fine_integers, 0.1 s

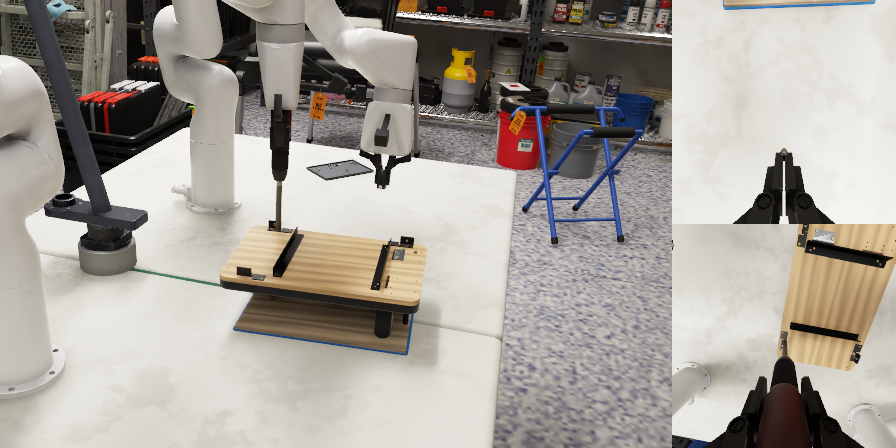R 309 54 276, 2 2 -100, 26 -97 -1, 34. L 438 327 123, 1 -25 -97, -100 -4 0, 2. Camera 670 -1010 610, -22 89 -40, 96 26 5
30877,5407,27631,-30978,-4063,-338,3409,43791,32718,12337,21338,-20406,2673,192

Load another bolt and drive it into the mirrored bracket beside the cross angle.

30748,5271,26632,-30987,-4078,-170,0,43804,32708,12332,21342,-20400,2673,0
